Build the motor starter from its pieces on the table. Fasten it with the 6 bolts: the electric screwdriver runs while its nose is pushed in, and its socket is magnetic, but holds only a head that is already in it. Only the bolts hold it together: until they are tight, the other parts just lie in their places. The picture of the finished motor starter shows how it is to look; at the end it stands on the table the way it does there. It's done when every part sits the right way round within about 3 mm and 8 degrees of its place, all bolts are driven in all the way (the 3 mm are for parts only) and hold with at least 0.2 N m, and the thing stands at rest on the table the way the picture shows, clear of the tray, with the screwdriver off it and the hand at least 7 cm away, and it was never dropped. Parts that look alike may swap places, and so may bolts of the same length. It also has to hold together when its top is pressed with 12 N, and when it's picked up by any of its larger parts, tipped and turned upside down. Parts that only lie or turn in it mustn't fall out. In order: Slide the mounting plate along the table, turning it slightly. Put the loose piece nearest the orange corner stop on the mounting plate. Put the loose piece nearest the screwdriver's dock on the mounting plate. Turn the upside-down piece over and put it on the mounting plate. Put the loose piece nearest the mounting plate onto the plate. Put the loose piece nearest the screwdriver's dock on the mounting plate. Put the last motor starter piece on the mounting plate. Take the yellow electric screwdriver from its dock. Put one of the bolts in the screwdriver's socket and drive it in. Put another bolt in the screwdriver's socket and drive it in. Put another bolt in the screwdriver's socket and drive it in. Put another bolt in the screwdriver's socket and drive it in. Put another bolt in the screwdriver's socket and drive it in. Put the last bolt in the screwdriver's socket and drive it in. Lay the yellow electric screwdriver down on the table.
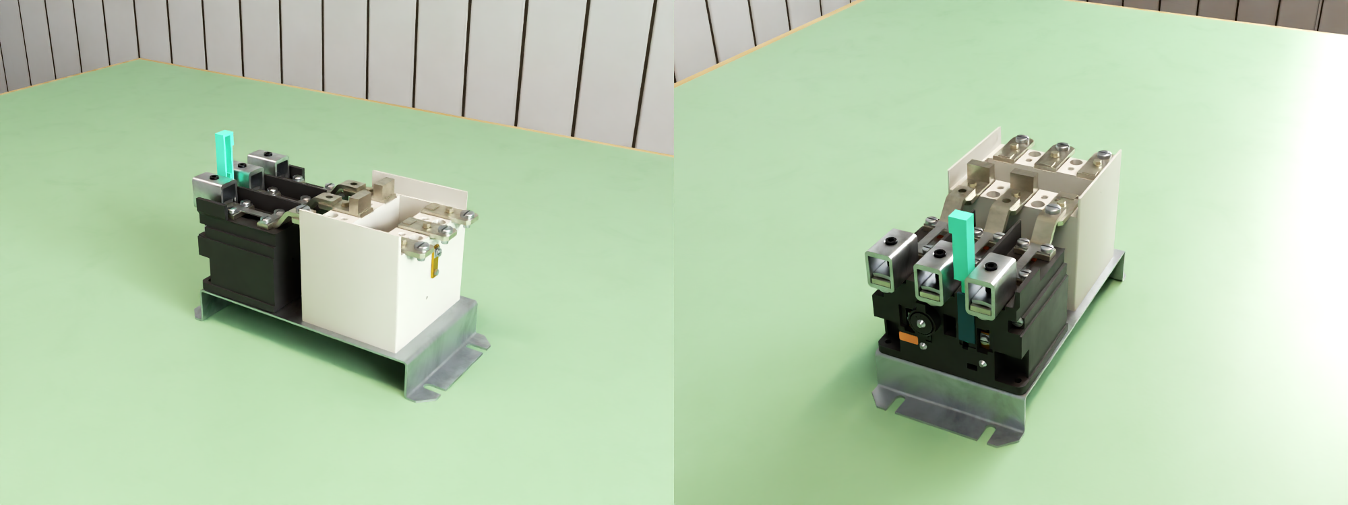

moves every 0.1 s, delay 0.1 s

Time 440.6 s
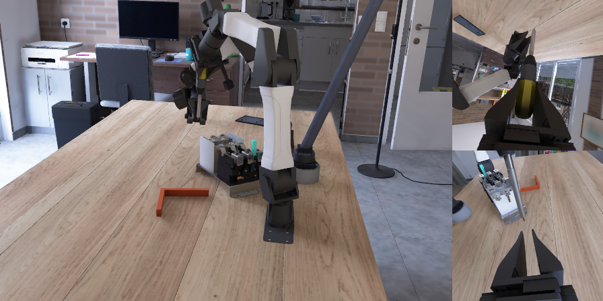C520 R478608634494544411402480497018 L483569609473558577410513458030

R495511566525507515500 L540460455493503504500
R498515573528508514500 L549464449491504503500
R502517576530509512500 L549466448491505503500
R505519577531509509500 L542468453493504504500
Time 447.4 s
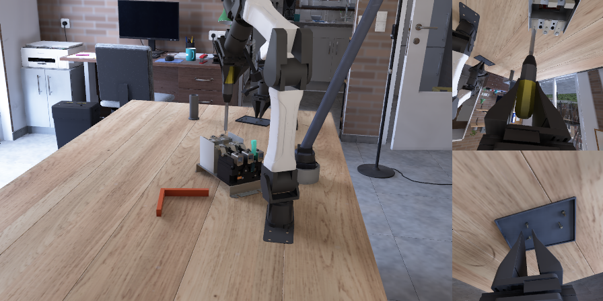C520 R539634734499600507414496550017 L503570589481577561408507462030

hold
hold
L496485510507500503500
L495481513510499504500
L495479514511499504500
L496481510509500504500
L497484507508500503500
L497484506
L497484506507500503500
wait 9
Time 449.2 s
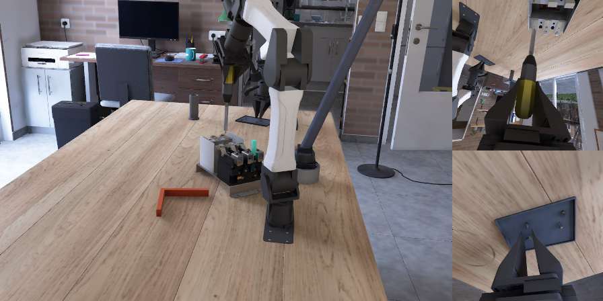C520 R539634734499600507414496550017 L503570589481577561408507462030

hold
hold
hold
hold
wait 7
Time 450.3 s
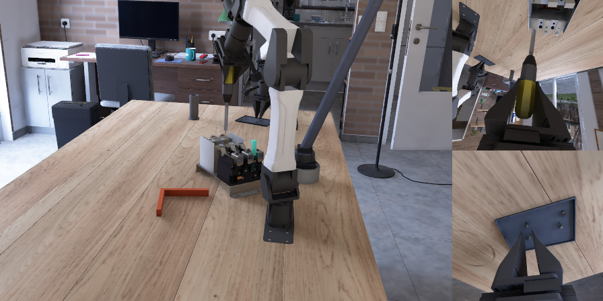C520 R539634734499600507414496550017 L503570589481577561408507462030

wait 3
L497483509508500503500
L495479513511499504500
L494478514512499504500
L496481511510499504500
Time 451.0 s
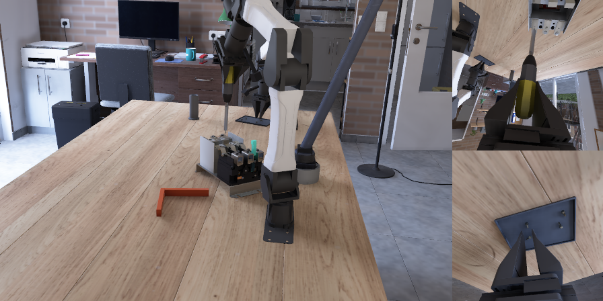C520 R539634734499600507414496550017 L503570589481577561408507462030

L497484508508500503500
L498485507
L498485506507500503500
hold
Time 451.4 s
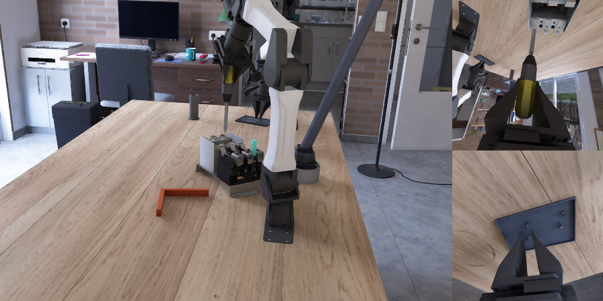C520 R539634734499600507414496550017 L503569589481576562408507462030

hold
hold
hold
hold
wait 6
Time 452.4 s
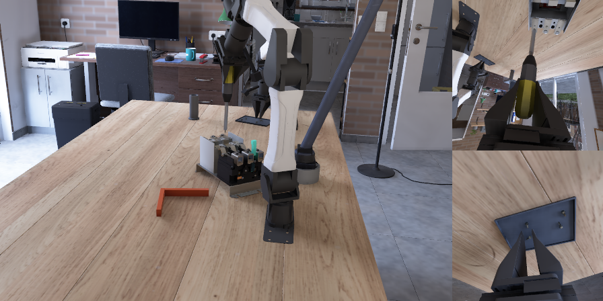C520 R539634734499600507414496550017 L503569589481576562408507462030

hold
hold
hold
hold
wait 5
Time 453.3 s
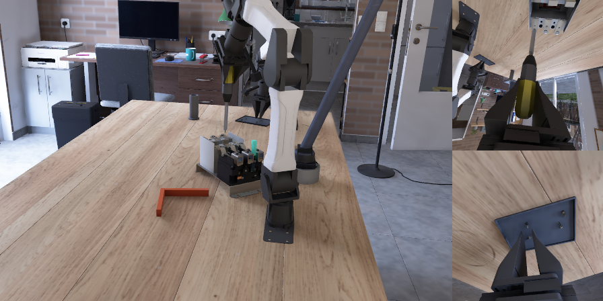C520 R539634734499600507414496550017 L503569589481576562408507462030

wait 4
L499486505506500502500
L502489501504499500500
L502490500
L500487504506499502500
L498485507507500503500
L497485508
hold
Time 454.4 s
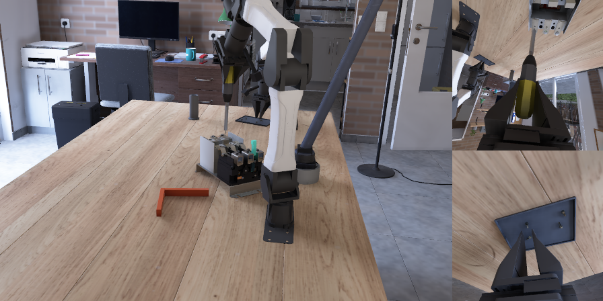C520 R539634734499600507414496550017 L503569589481577561408507462030

hold
hold
hold
hold
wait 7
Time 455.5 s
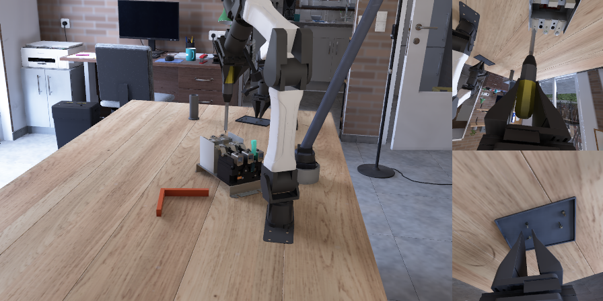C520 R539634734499600507414496550017 L503569589481577561408507462030

hold
hold
hold
hold
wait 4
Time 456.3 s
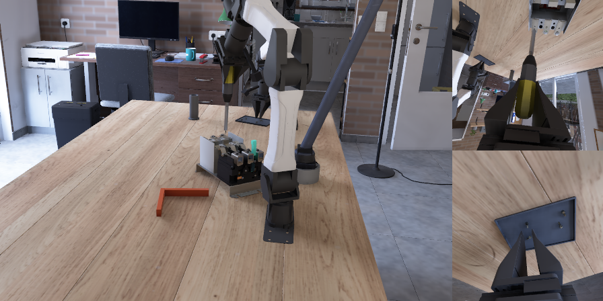C520 R539634734499600507414496550017 L503569589481577561408507462030

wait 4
L496488509506500503500
L495494512505500502500
L494497513504500502500
L494498514
L493499514503500501500
L494499514
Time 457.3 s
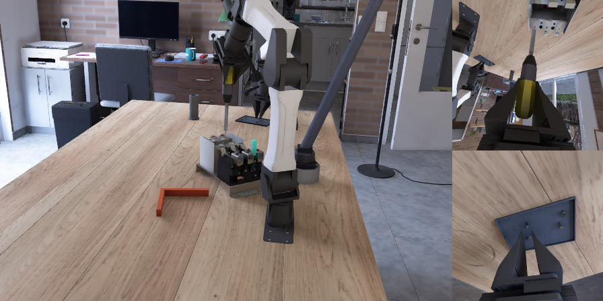C520 R539634734499600507414496550017 L503570589481577561408507462030

L494498514503500501500
L495497513
L494496513
L494496512504500502500
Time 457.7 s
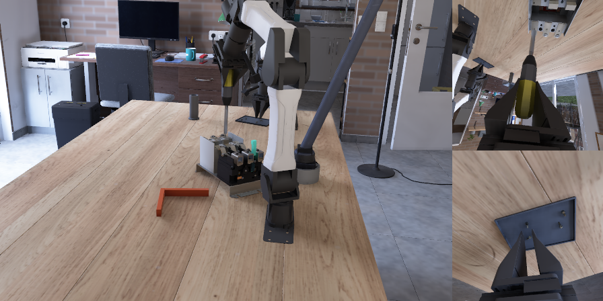C520 R539634734499600507414496550017 L503572590482579559408507462030

L495499511503500501500
L496503508500500500500
L497504507500500500500
L497502506
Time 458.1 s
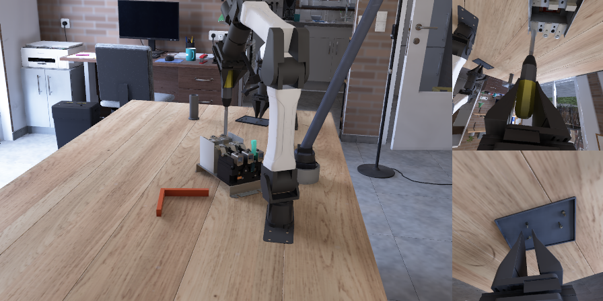C520 R539634734499600507414496550017 L502574591482580558408507462030

L498498505502500501500
L498494505503500501500
L498492505504500502500
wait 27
L499496503502500501500
L500502501499500500500
L502510497495500498500
L503519493491500496500
L505528488487500494500
L506536483482499493500
L508541480480499491500
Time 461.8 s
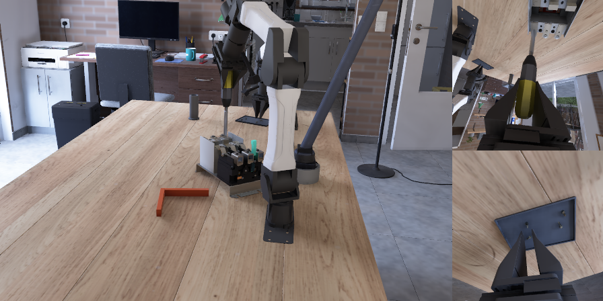C520 R539633734499600507414496550017 L502574591482580557408507462030

L509543478478499491500
L509542476
L510542476
L510541476479499491500
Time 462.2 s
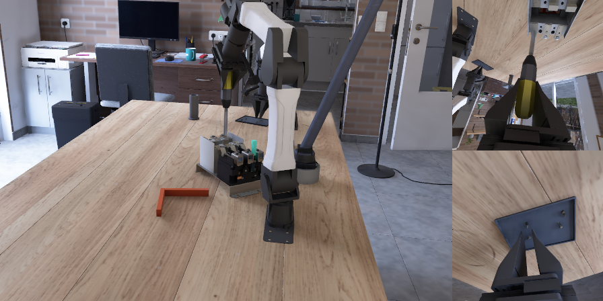C520 R539633734499600507414496550017 L502575591482581556408506462030

hold
L510541476
hold
hold
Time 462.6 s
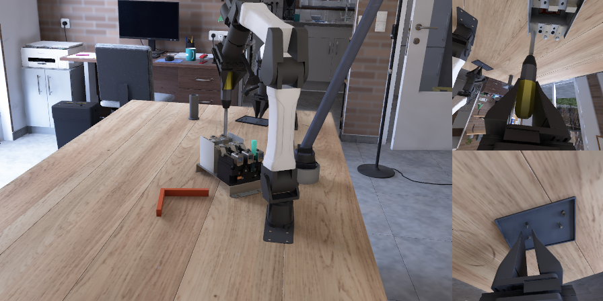C520 R539633734499600507414496550017 L502575591482581556408506462030

L510540475
hold
hold
hold
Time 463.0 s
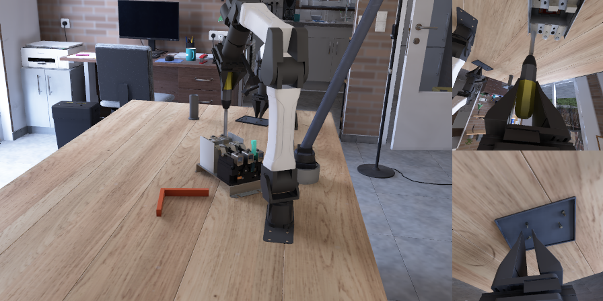C520 R539633734499600507414496550017 L502575591482581556408506462030

L510540475
hold
hold
hold
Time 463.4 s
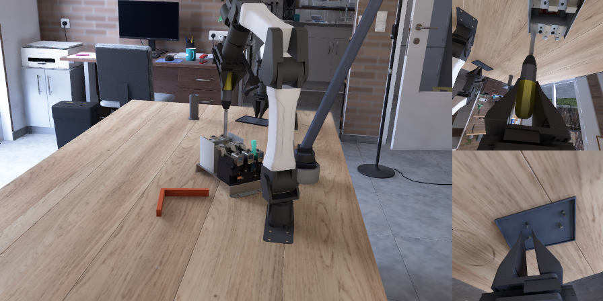C520 R539633734499600507414496550017 L502576591482581556408506462030

hold
hold
hold
hold
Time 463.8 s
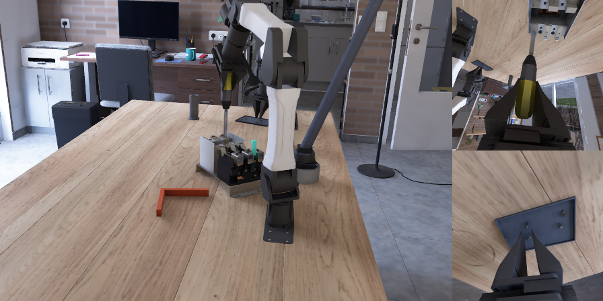C520 R539633734499600507414496550017 L502576591482581556408506462030

hold
hold
L510539475
hold
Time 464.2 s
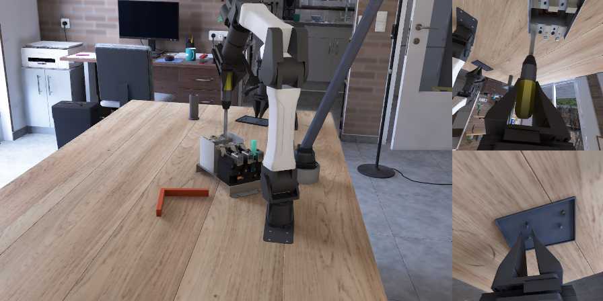C520 R539633734499600507414496550017 L502576591482581556408506462030

L511540475
hold
hold
hold
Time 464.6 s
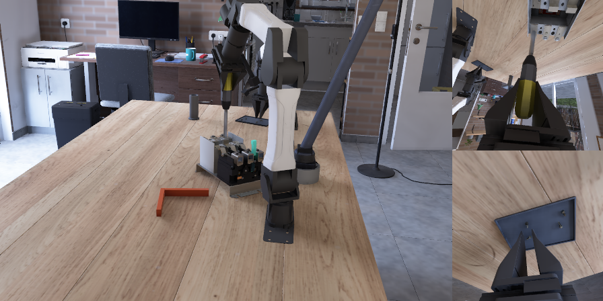C520 R539633734499600507414496550017 L502576591482581556408506462030

L510540474
hold
L510540475479500491500
hold
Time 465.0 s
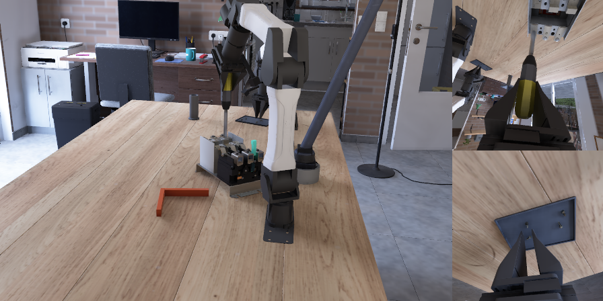C520 R539633734499600507414496550017 L502576591482581556408507460030

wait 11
L507532481483501493500
L504522489489500496500
L501510495495500498500
R500496502501500500500 L499498501501500501500
L498484502506500503500
L498471503512501506500
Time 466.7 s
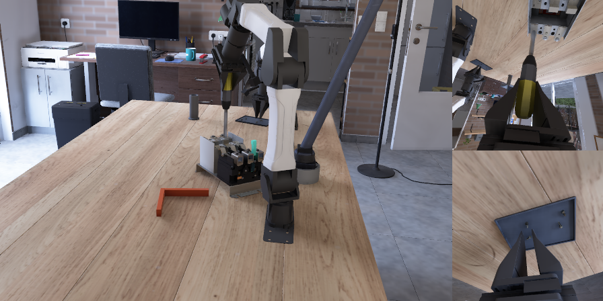C520 R539633734499600507414496550017 L502575591482580557409507460030

L498465503514501507500
L499461502515501508500
L500459501516501508500
L501457500
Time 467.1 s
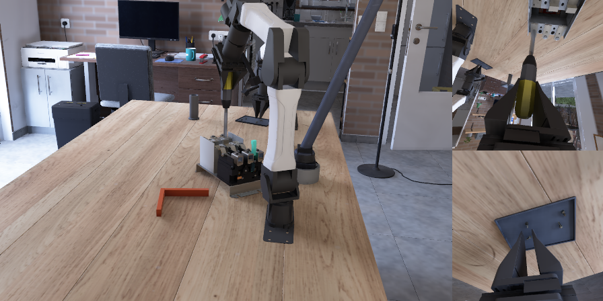C520 R539633734499600507414496550017 L502574591481579558409508460030

L501461499
L501470500511501506500
L499481503508501505500
L497489506505500504500
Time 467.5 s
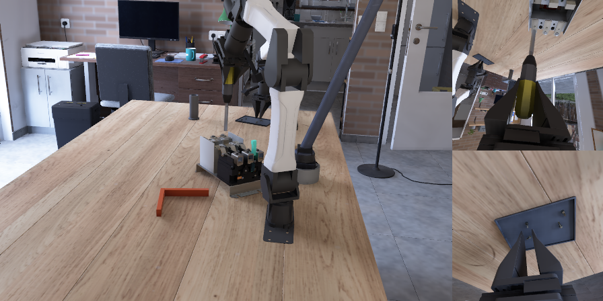C520 R539633734499600507414496550017 L503570589480576562408508461030

L497491507504500503500
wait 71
R499501501501500501503
R497511501499499502500
R495518501499498503492
R496521500
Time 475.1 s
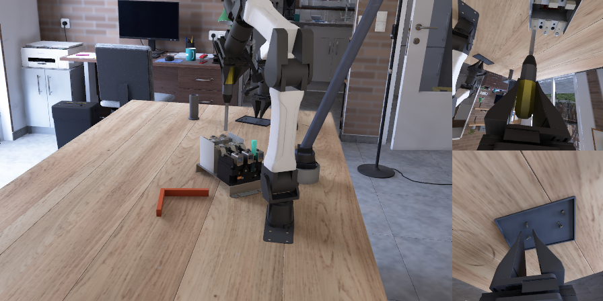C520 R539633734499600507414495550020 L503570589480576561408507461030

R496522499
R497519497498498502500
R497515498
R497513499
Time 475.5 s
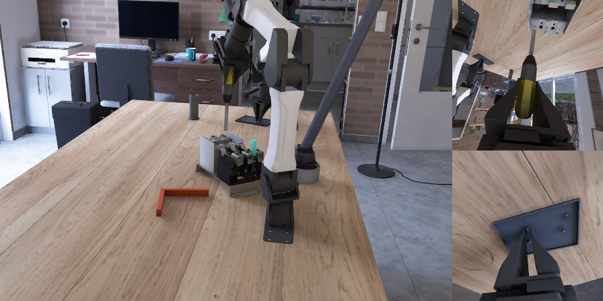C520 R539637734499600506414496550012 L503570589480576561408507461030

hold
hold
R497508499499499502500
R498502501500500501500
R499498502501500500500
R499497502
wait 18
R499498502502500501489
hold
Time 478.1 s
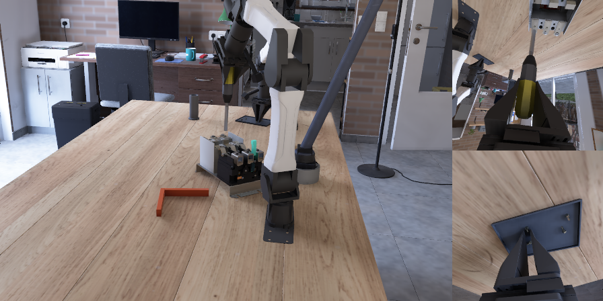C520 R539637734499600507413496550012 L503570589480576561408507461030

hold
hold
hold
hold
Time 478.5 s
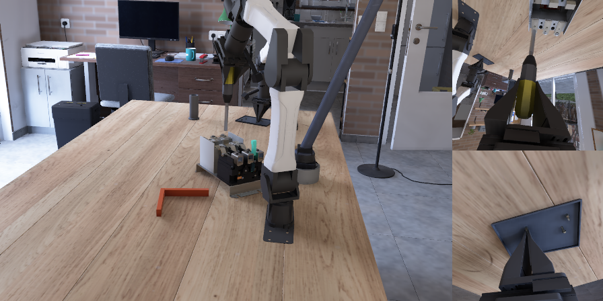C520 R539637734498600507413495550002 L503570589480576561408507461030

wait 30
R499491502 L497491505504500502500
R500480502504500501500 L498491504503500501500
R500475501 L497487506504500501500
R499472499503500502500 L496479509507499501500
R491470497502500504500 L490469519514499503500
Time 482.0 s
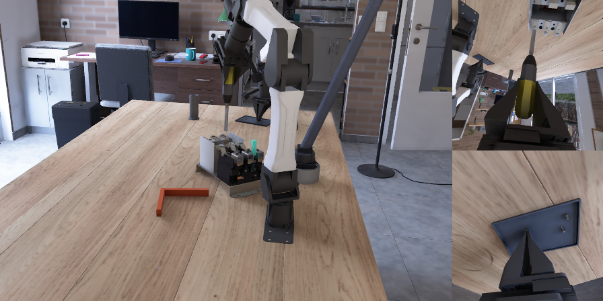C520 R539636734498600508414495550002 L503570589480577561408508460030

R479469496501499507500 L482457533522497505500
R466481485495496510500 L472460543526495505500
R454499470487494511500 L460471551526492505500
R442507460482491513500 L450482553524489506500
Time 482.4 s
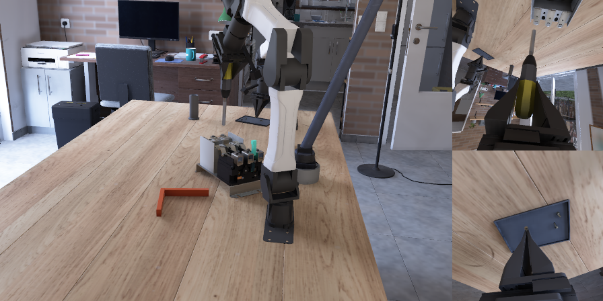C520 R536632733495600507413492548002 L501566592478572566409510459030

R436507457481489514500 L443490549521487507500
R436506454481489514500 L447495542517487507500
R438501453482490514500 L454497534514488506500
R440496451483490513500 L463494528
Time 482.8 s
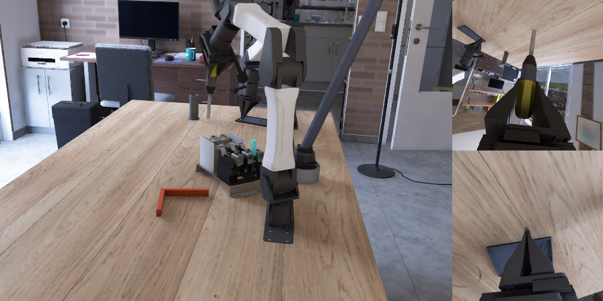C520 R519634723485599493408489538002 L489568602469564571414513451030

R442494448482490512500 L471490522511493506500
R446494443480490511500
R448493440479490510500 L482487513
R451492438478491509500 L484488512509496505500
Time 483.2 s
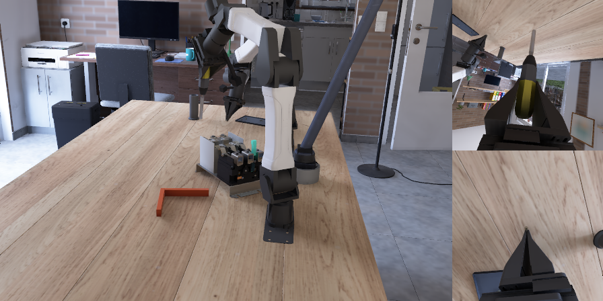C520 R503632710476595480405482527002 L484569606466561571415513448030

R454491436478491508500
R458491434477491507500
R463489432477491505500 L486486509
R468488430476491504500
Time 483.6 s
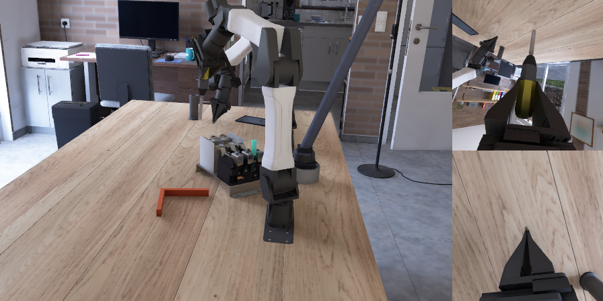C520 R488630691473588460404477516002 L484570606466561572416513448030

R473487429476492502500
R478486428475492500500
R483485426475492499500
R488484425474491497500
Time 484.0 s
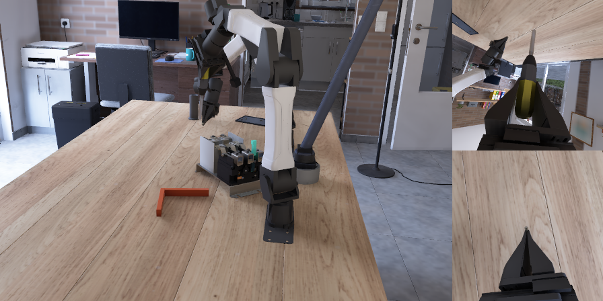C520 R479627672475579444404475508002 L484569606465561572416513448030

R491483424474491495500
R495482425474491493500
R499480426474491491500
R504479427475491490500
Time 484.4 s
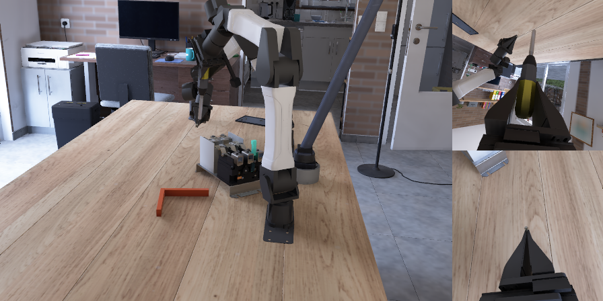C520 R476623652484567428403476500002 L484569606465561572416513448030

R507479427475491488500
R511480429476491487500
R515482431477491485500
R515475439481491487500
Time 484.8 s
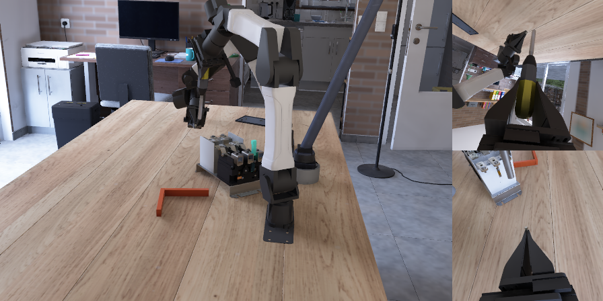C520 R477618631497554416402480491002 L484569606465561572416513448030

R511464449485493494500
R507459463489495498500
R502460477
R499463487495500502500
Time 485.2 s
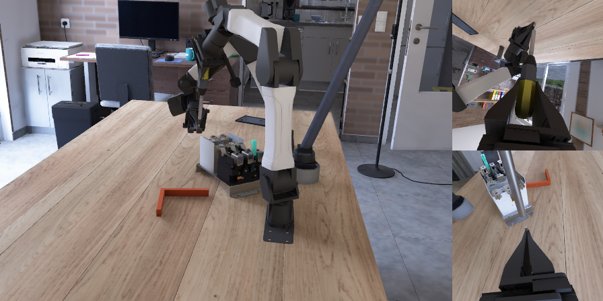C520 R481612618507545411403484484002 L483570606465561572416513448030

R498468493
hold
hold
R500489497 L490481507508497505500
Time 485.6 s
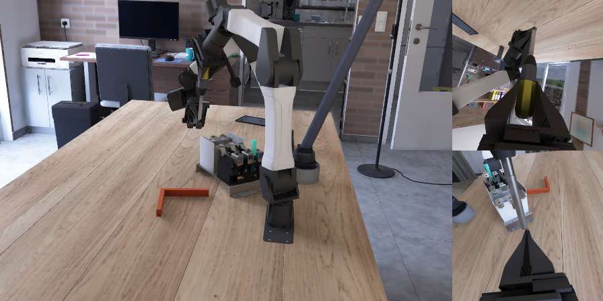C520 R480608617506544410403482485002 L483570606465561572416513448030

R501498499499500499500 L495474505509499505500
R501502500500500499500 L497471504509500505500
hold
hold
L497471504
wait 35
L499465502511500506500
L501456499513500508500
L500460500512500507500
L498468504510500506500
L496472506509500505500
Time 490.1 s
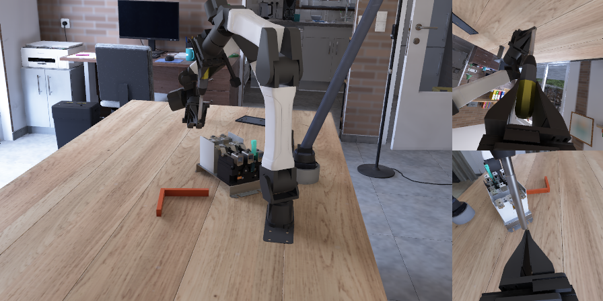C520 R480608617506544410403482485002 L484569606466560572415514448030

L496474506
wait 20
R501501500
R502503501502499500500 L495477502506498505500
R502504502505498501500 L493481497503496505500
R502502501504499501500 L494480499505497505500
R501498501501499501500 L495476505508499505500
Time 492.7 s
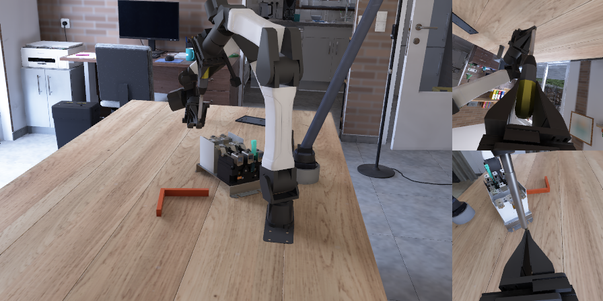C520 R480608617506545411403482484002 L484569606465561571416513448030

R500496500500500501500 L496473508510500505500
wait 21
R501495500 L495471510511500506500
R504494500500500498500 L494466513514498505500
R506493500500500496500 L494464515515498505500
R504494500500500498500 L495468512513498505500
R501496500500500500500 L496472508510499505500
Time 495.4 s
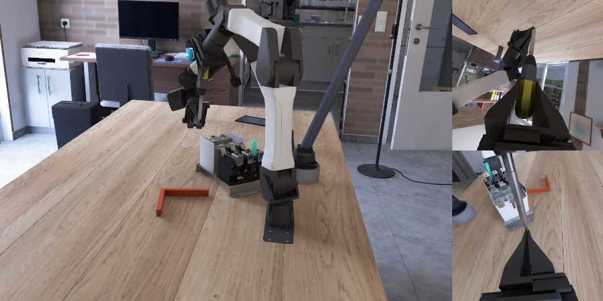C520 R481608618507545411403483484002 L484569606465561571416514447030

R500496500500500502500 L496474507
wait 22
R500495500 L495477508508500505500
R500493499499500501500 L494484511507500504500
R499491499498500501500 L494490512505500503500
L494496511503500502500
L494499510502500501500
L494499510
